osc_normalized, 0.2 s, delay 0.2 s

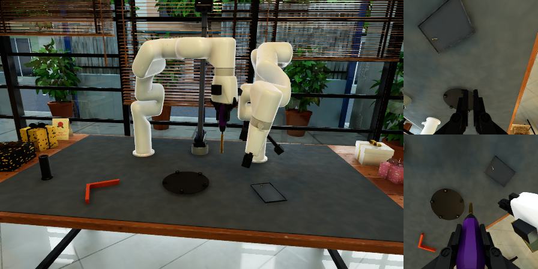R 434 133 330, -1 1 -100, 63 78 0, 29. L 515 232 174, -14 -22 -97, 98 -17 -11, 8. Camera 1378 136 528, -95 -9 -29, -10 100 2

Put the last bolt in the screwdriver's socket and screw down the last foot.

[0.000, 0.000, 0.000, 0.000, 0.000, 0.000, 0.99, -0.070, 0.075, -0.048, 0.089, 0.014, 0.381, 0.80]
